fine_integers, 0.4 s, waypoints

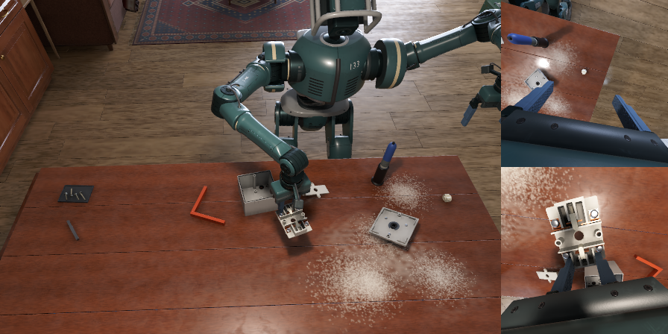R 554 -201 181, 0 -1 -100, 34 -94 1, 38. L 385 412 357, 0 0 -100, 0 100 0, 110. Base. Camera 1177 -335 1121, -64 2 -77, 4 100 -1
55417,-20119,18092,30895,5330,25,3842,38466,41233,35660,-2,31409,19,11000,0,0,0

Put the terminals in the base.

50707,-24127,16635,28907,12093,-1,2848,38456,41237,35664,-3,31407,19,11000,-3,-13,0
